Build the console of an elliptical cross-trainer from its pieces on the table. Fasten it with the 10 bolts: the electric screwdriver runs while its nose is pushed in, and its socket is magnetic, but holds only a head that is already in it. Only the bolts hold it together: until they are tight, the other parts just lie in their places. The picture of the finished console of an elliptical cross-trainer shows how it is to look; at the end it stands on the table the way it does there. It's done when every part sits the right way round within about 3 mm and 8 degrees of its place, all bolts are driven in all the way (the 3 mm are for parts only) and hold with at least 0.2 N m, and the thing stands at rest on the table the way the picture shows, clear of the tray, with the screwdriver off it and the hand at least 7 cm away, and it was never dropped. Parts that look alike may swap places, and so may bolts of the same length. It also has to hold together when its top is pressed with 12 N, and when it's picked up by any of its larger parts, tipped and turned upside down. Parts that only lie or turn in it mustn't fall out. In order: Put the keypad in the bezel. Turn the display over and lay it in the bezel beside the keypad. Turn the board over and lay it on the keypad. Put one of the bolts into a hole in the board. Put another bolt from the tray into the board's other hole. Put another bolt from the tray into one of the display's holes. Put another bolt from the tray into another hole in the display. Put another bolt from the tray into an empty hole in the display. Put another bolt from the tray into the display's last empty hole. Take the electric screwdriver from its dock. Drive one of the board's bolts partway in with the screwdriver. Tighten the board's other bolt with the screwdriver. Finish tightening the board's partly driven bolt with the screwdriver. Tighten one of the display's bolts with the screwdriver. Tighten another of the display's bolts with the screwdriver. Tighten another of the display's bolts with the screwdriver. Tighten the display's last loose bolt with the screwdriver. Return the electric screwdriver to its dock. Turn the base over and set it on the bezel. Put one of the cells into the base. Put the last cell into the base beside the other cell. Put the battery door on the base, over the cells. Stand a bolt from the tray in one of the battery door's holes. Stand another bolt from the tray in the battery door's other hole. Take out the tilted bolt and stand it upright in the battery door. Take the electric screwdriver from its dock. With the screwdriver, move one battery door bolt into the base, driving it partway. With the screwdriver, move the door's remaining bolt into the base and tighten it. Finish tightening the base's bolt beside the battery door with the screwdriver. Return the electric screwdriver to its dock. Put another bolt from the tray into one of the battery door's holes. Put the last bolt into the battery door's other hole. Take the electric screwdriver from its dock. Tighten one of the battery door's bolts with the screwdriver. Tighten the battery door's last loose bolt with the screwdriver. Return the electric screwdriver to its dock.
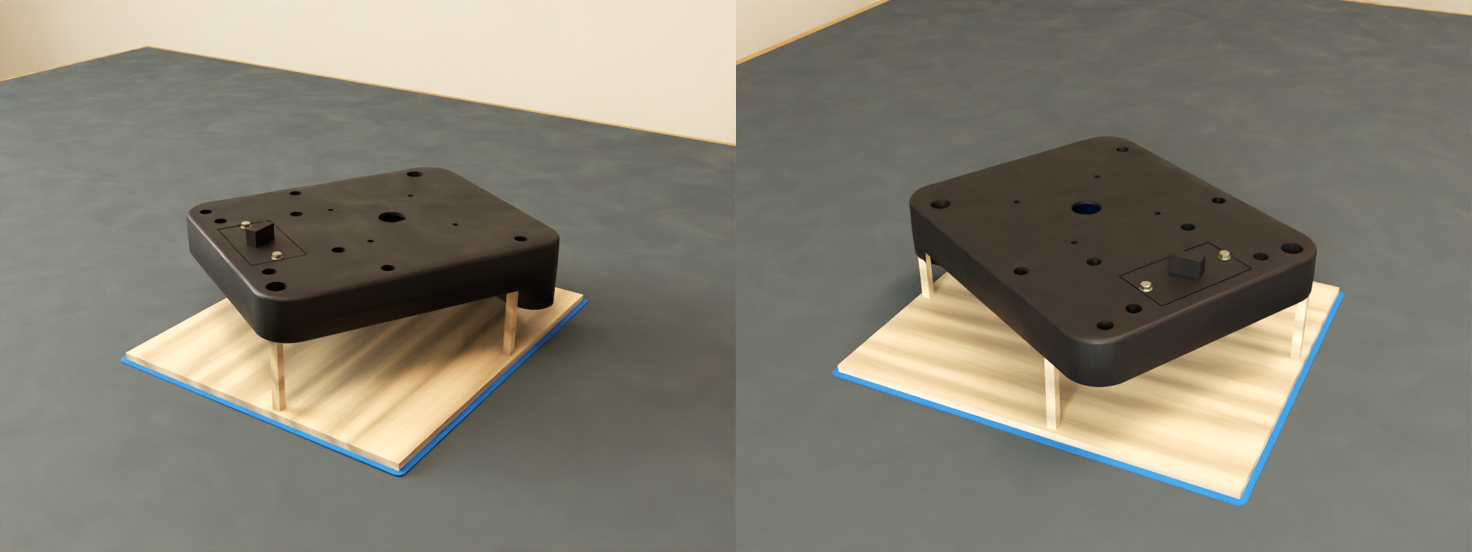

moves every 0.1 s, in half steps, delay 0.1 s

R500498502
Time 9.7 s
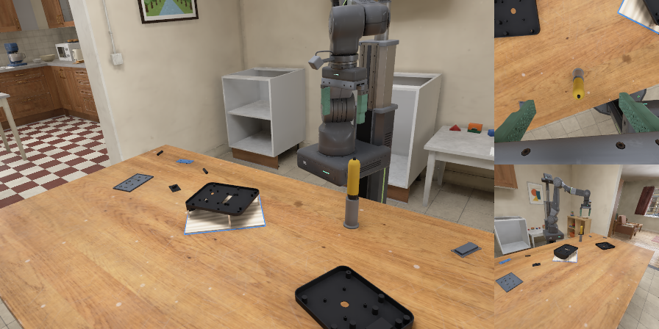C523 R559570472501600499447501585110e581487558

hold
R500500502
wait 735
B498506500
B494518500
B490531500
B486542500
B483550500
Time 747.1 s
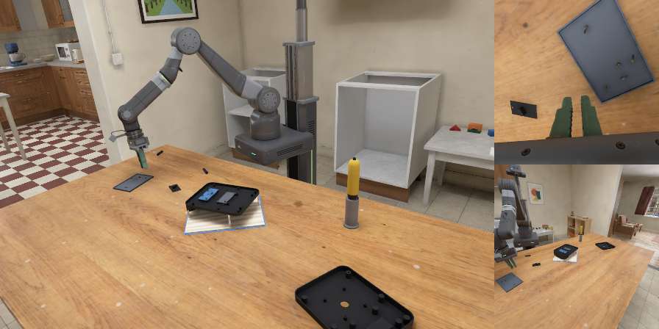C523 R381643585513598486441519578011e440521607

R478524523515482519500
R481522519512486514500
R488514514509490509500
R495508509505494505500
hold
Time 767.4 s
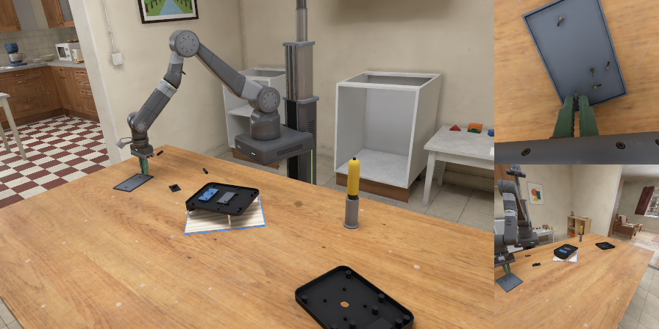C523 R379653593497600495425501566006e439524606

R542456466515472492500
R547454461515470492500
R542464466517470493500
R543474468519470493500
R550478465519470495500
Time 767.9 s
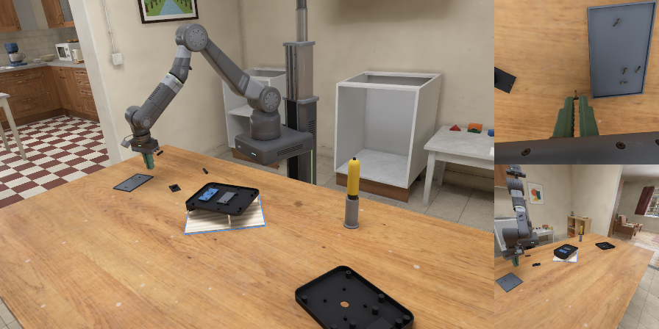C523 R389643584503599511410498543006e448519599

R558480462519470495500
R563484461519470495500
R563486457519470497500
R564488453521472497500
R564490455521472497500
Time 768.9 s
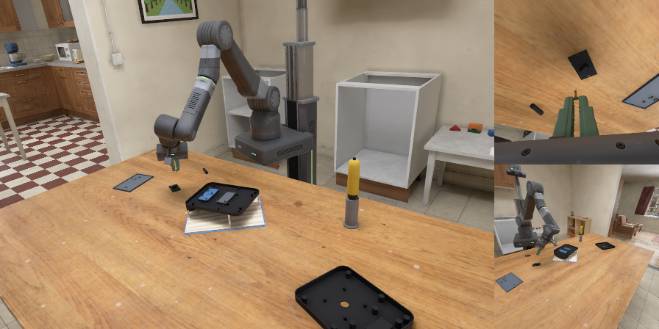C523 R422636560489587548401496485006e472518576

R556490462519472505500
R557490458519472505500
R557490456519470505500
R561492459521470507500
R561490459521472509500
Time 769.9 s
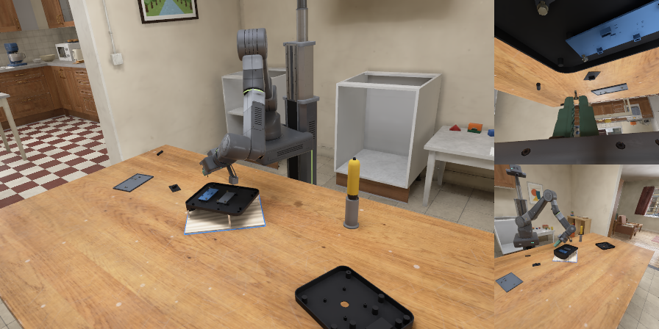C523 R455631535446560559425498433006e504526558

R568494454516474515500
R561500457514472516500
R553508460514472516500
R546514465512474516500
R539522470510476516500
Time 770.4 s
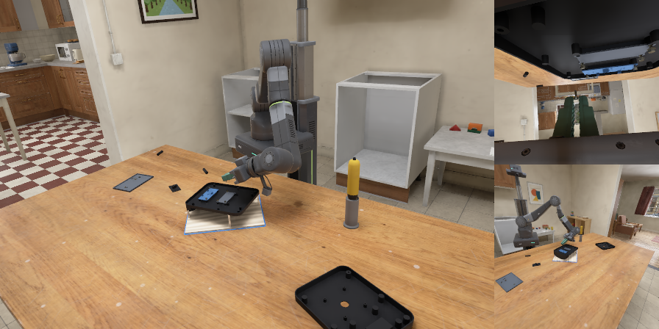C523 R473632522424542549445500416006e522536551

R532524475508480513500
R521524483505486509500
R509520493
R502514498
hold
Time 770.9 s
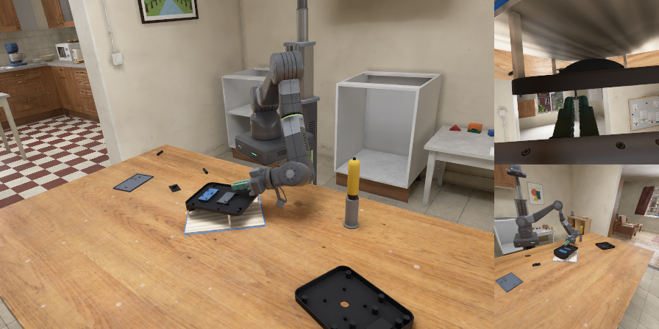C523 R479638517415533541457500410006e530545546

hold
hold
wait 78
R496500499
R494502497
R496504497
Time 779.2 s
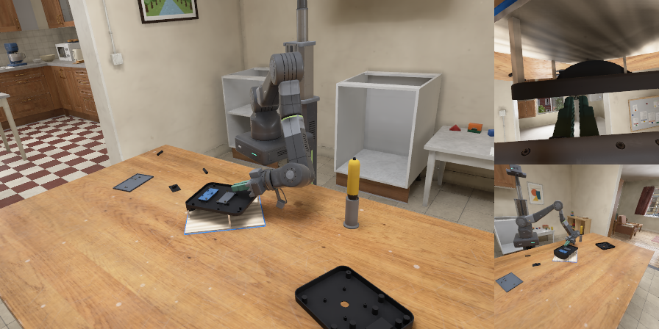C523 R479639516415533541457500410006e530546546

R500504500
hold
hold
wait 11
R500500502
R499506504
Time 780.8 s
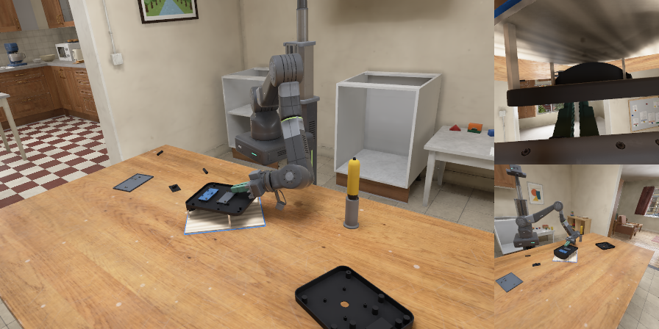C523 R478640516415533541457500410006e530547545

R499508504
hold
hold
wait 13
R500498502
hold
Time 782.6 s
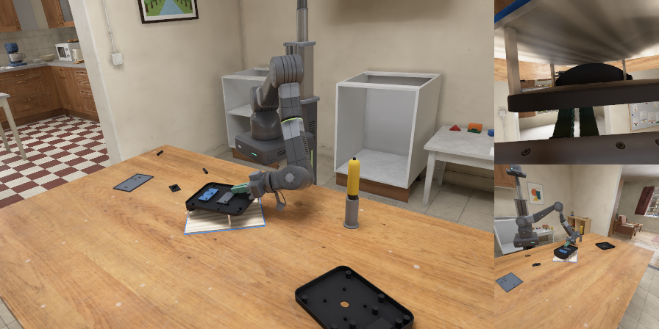C523 R478641516415532541457500410006e530548545

R500500500
R502502500
R502502502
hold
hold
hold
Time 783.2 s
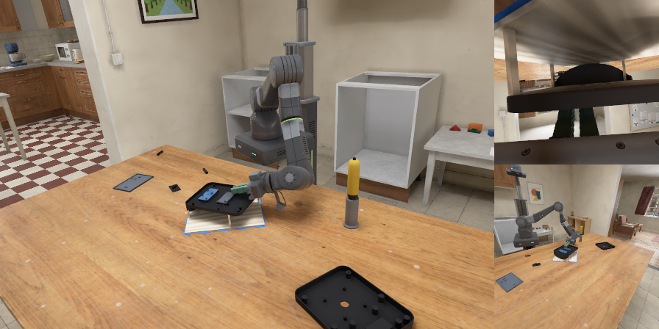C523 R478641516415532541457500410006e530548545

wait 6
R502502502
hold
hold
R502502502500500498511
hold
R502500502
hold
hold
R499498504500500500500
hold
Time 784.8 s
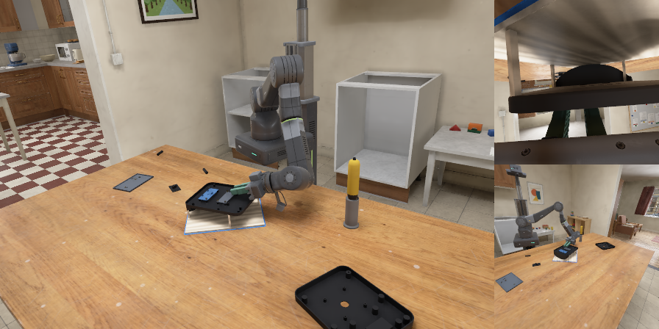C523 R479641516415533541457500410017e530548545

hold
hold
hold
R500498502
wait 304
R500496500
R500490500
R500482502500500500540
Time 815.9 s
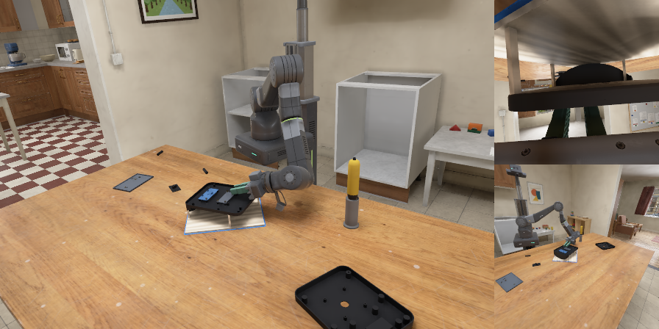C523 R478640516415533541457501410017e530548545

R500476502496502497540
R502470498493504495540
R522456491485508492540
R543440482480512487537
R560432479478512484500
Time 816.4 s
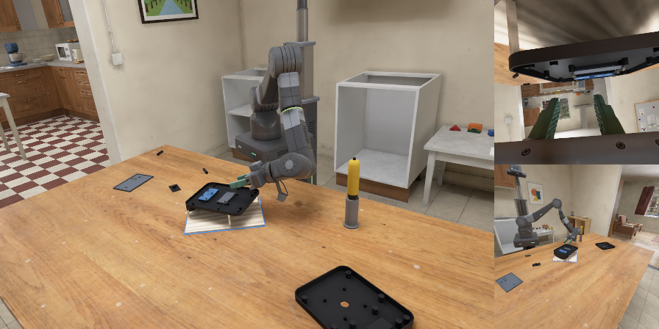C523 R482631514419541542453495412055e530541549

R568434478476512482500
R575442475477512478500
R580448470477512478500
R584456466477512478500
R588462467477510476500
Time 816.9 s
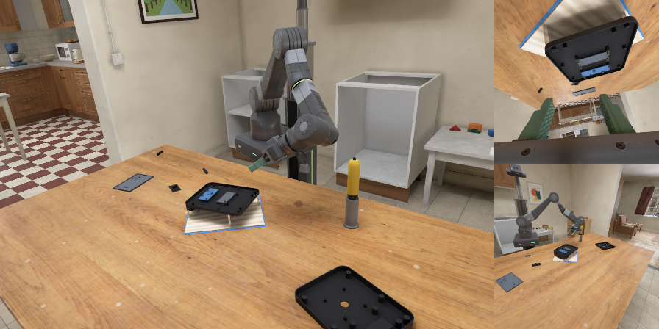C523 R502615506433564538441487420060e535528559

R588466467480510475500
R588466465480510475500
R589468463478508472500
R588468467480506473500
R590468465480506471500
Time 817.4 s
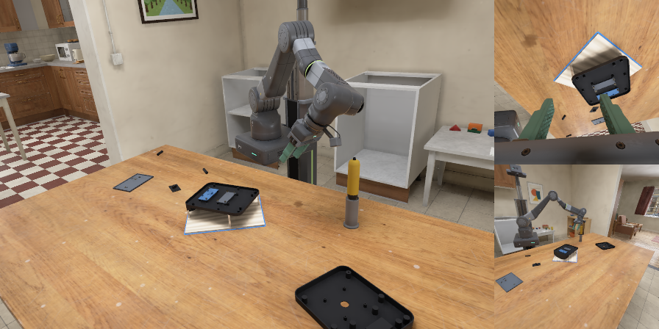C523 R528606496455585528432487428060e541523564

R593470462482506471500
R591472461484504471500
R589476463484504473500
R586480465484504471500
R584486466484502469500
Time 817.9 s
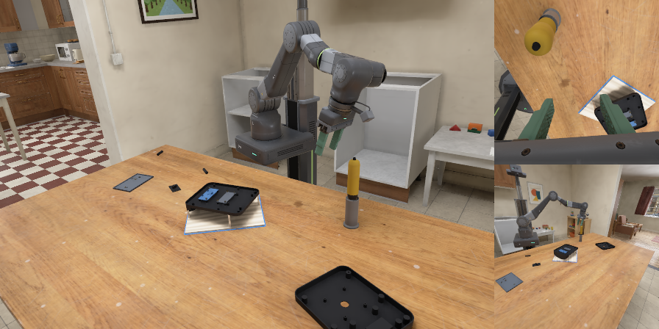C523 R553598485480597515426495433060e546524565

R569492470486500472500
R552498478490500476500
R535502485492500485500
R520504491495500491500
R509502497
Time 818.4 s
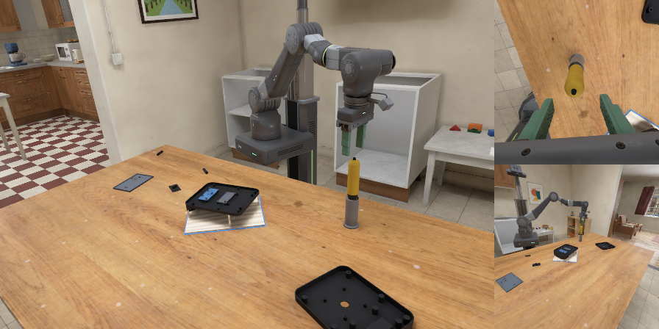C523 R569597479500600506426504433060e548525565

hold
hold
hold
hold
hold
R500498502
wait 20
R500514502
R500540500
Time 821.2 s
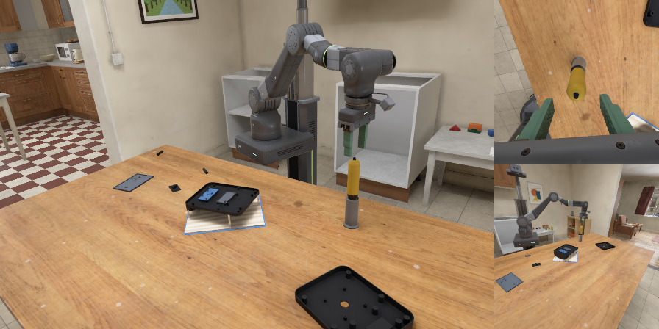C523 R570598478501600505426504433060e548525565

R502562502498500502500
R503574505498498502486
R503568505498498502500
R501556504
R499538504
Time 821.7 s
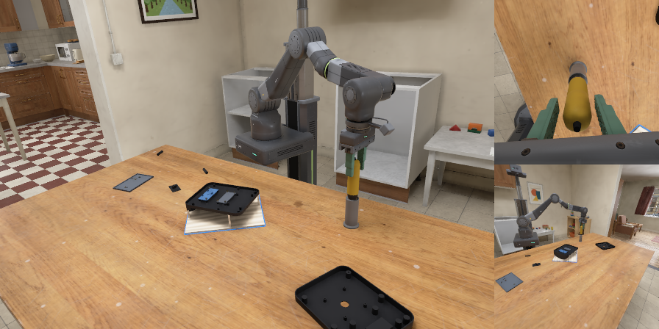C523 R571615479500600504426503433046e550529563

R498524502
R498512502
hold
hold
R500498502500500500460
R500500502500500500460
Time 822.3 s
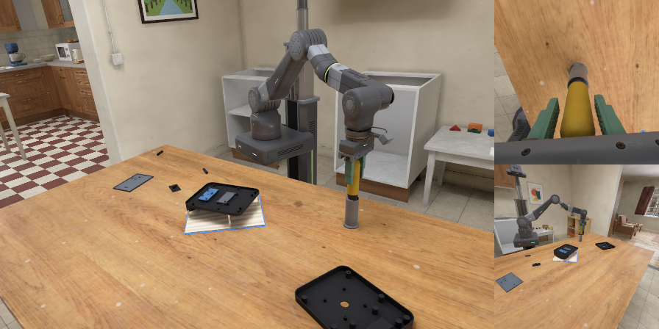C523 R571620479500600504426503433046e551531562

R500500502500500500460
hold
R500498502500500500465
R501498504
hold
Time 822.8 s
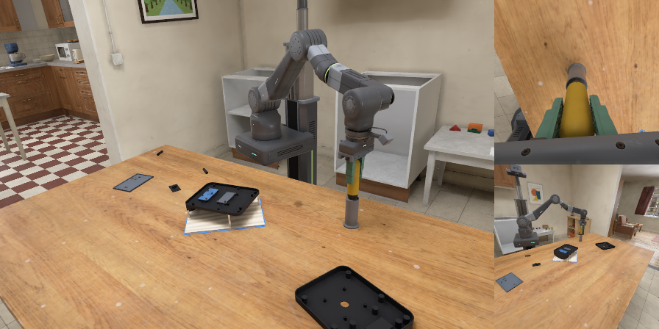C523 R571620479499600503426502433034e551531562

hold
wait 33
R501480504
R501452504
R500422502
R500402498
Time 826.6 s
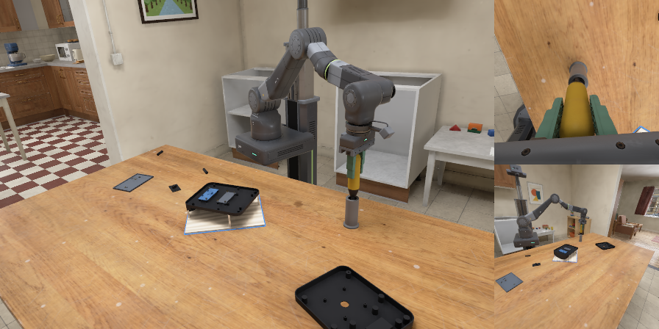C523 R571614479500600504426502433034e550529563

R490402498500498500500
R475412504500494500500
R450434512500490500500
R420454520498488498500
R401470523498488498500
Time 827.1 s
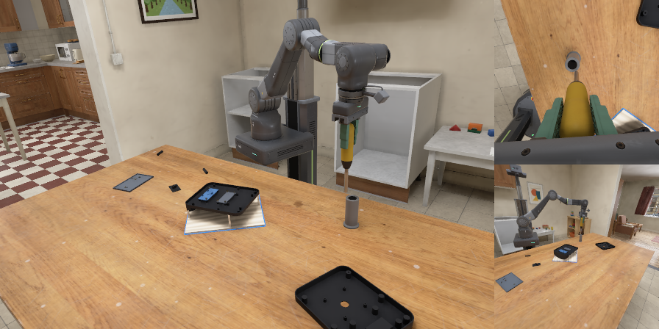C523 R563592480500600504430502428034e546522567

R397480525500488498500
R399488523500488500500
R399486523500488500500
R399486525500488500500
R398492529500488500500
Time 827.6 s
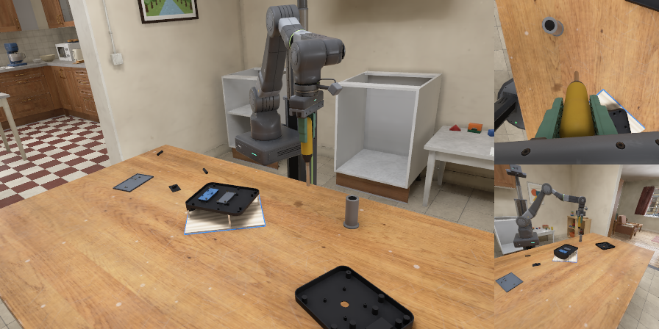C523 R535588486501600503439503421034e531510574

R398496531500486500500
R396494533498486500500
R396492531498488500500
R398492529500488500500
R399492527500486500500
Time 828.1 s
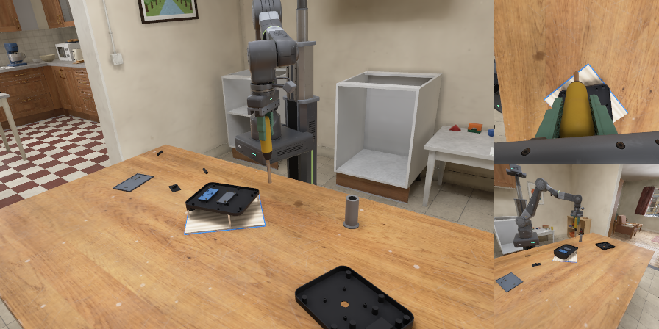C523 R506587494502600502450502414034e518504581

R400492529500486500500
R400494531500488500500
R400498529498490500500
R400502529498490502500
R400508529500486502500
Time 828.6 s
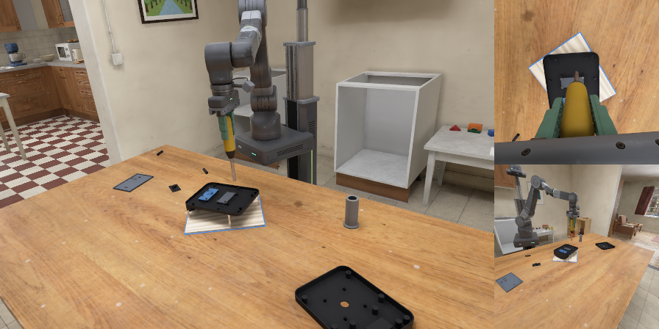C523 R477587501502600501460502408034e507502584

R415516525500486500500
R436522519498490500500
R462524512
R483520507500498502500
R495512503
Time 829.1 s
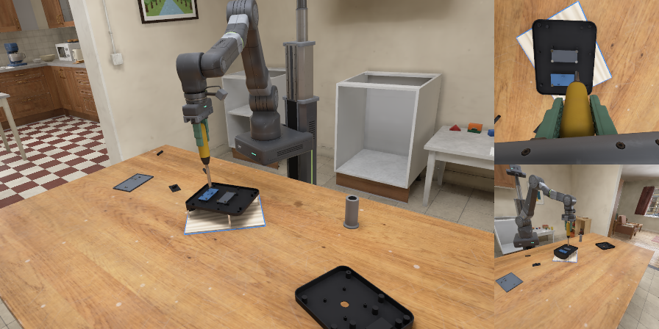C523 R459593505502600500469501405034e498503584

hold
hold
hold
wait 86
R494496501502498498500
R478498497507498495500
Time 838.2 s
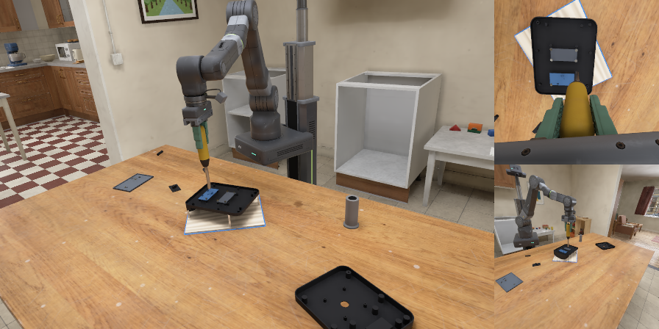C523 R459594505502600501469501405034e497504583

R471502493507500495500
R481502495507500497500
R494496497504500499500
hold
hold
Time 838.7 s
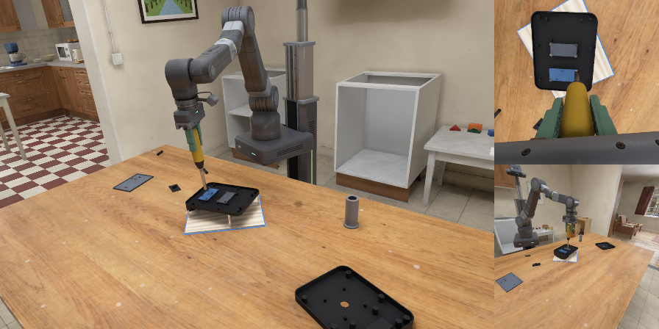C523 R454595503505600506470508405034e494508578

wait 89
R501498504
R499506504
R499518506
R497524508
R495522507
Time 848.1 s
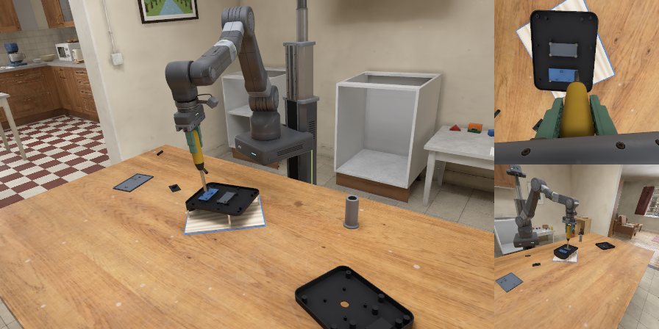C523 R454597504505600506470508405034e493509577

R495520507
R497516506
R499508504
hold
hold
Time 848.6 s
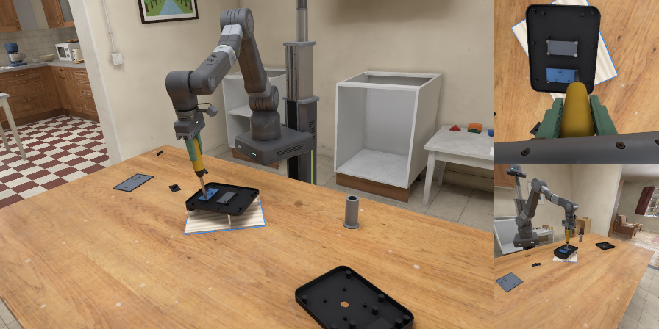C523 R453603505505600506470508405034e492510576

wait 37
R502496502
R504498503
R504500501
hold
hold
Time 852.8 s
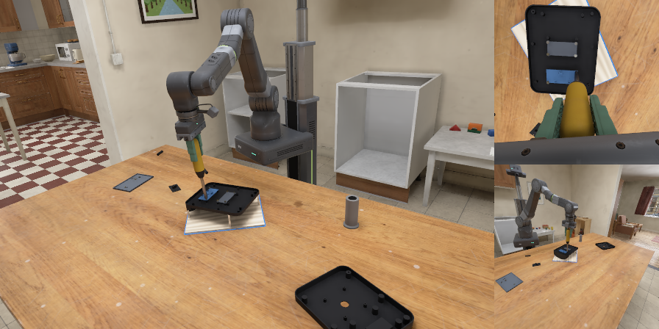C523 R453604504505600506470508405034e492510576

hold
hold
hold
hold
hold
hold
hold
hold
hold
hold
hold
hold
R499496504
R499494504
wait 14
R501500504
R501504504
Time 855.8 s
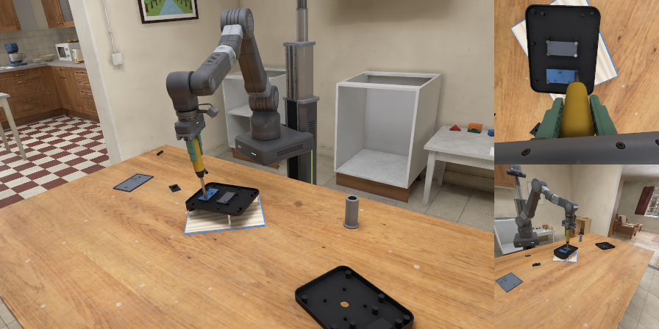C523 R453604505505600506470508405034e492510576

R499502504
hold
hold
hold
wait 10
R505498507497500504500
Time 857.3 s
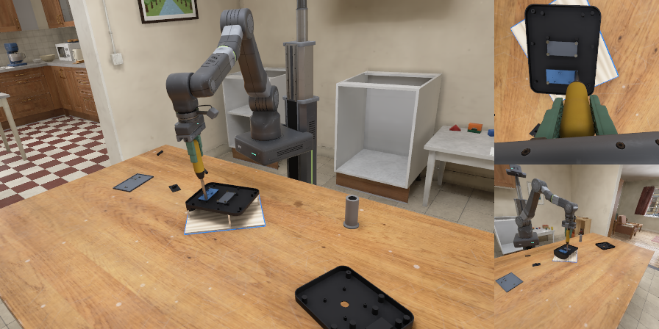C523 R453605505505600506470508405034e492510576

R512498512495500509500
R514498512492500511500
R510498512495500507500
R505498507497500504500
hold
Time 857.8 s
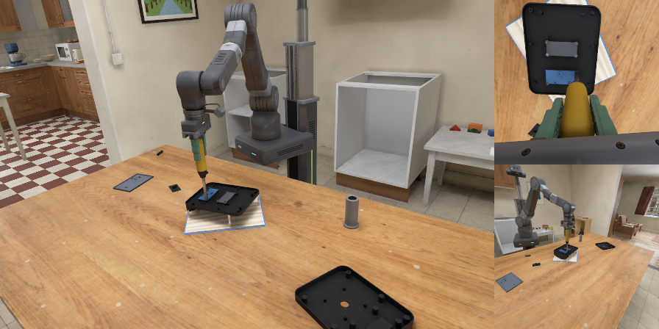C523 R456605507499600501469501405034e495506580

hold
hold
hold
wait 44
R500500502
R500504502
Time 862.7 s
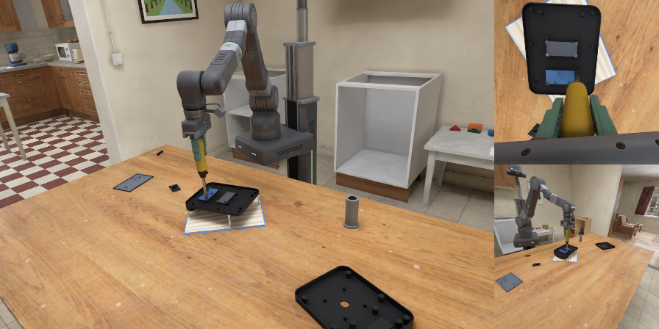C523 R456605507499600501469501405034e496506580

R499506504
R499508504
R499508504
R501506504
hold
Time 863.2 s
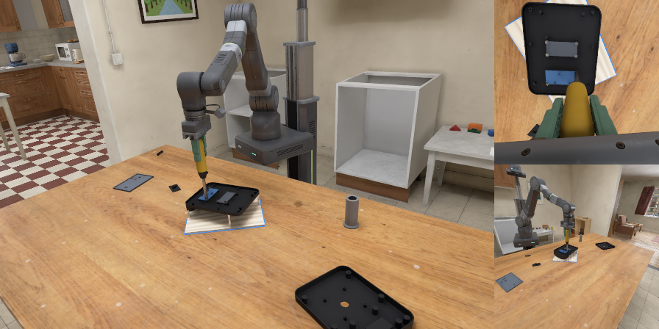C523 R456605507499600501469501405034e496506580

hold
hold
hold
hold
hold
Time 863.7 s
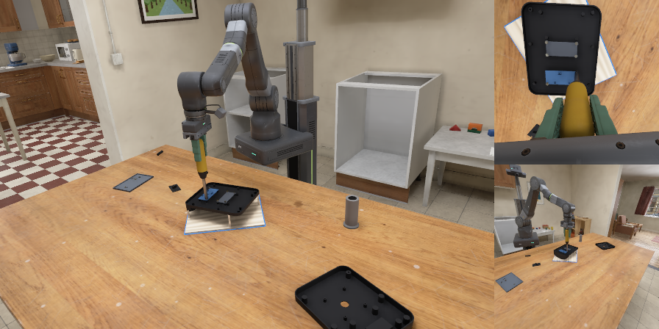C523 R456605507499600501469500405034e496506580

hold
hold
hold
hold
R499504504500498500500
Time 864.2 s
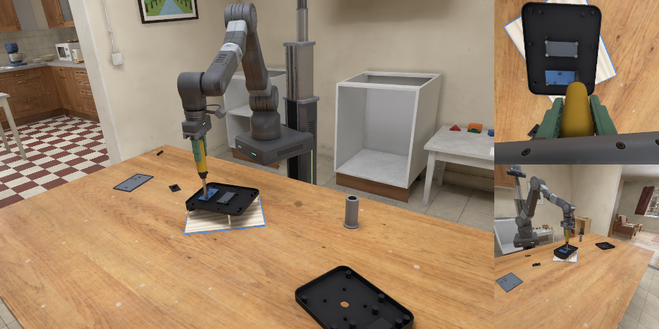C523 R456605507499600501469500405034e496506580

R500502502500494500500
R500500502500494500500
R502498502
R502496502
hold
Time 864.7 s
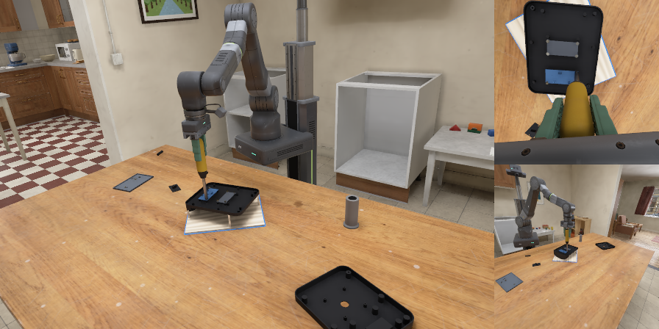C523 R456605507499600501473500404034e496506580

R501496504500500500500
R501494504
hold
R500492502
R500488502
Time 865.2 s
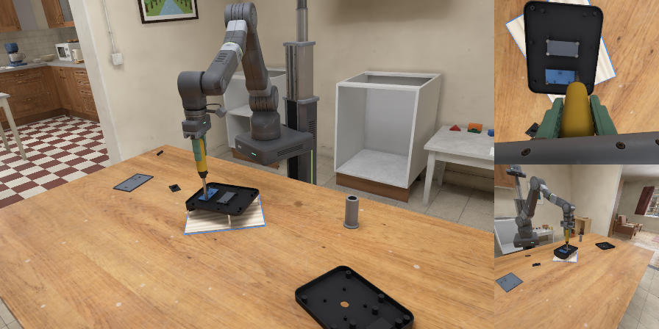C523 R456605507498600501473500404034e496506581

R502484502
R502482502
R502478502
R502474502
R504474503
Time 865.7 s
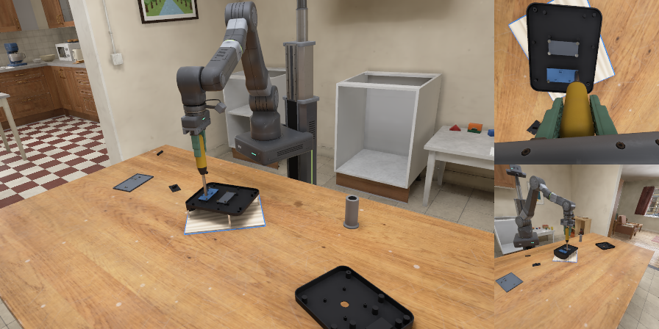C523 R456601507499600501473501404034e496505581

R504476503
R504480501
R504486499
R504492501
hold
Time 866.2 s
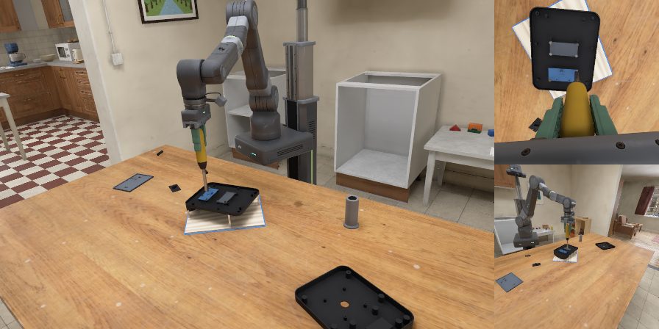C523 R457597506499600501473501404034e497504583

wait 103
R501492508
R502486514
R501486518
R503492521
R503496521
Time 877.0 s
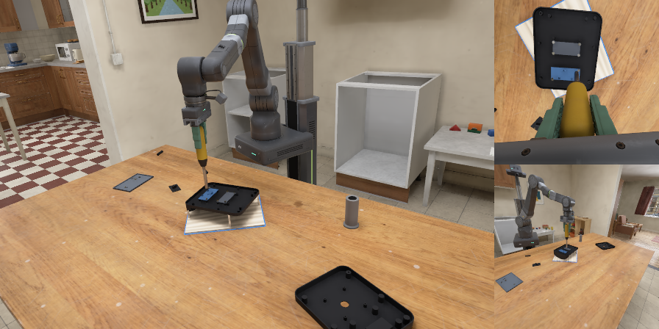C523 R457595509499600501473500404034e498502585

R503496523
R503496523
R503498523
R503496521
R503494523
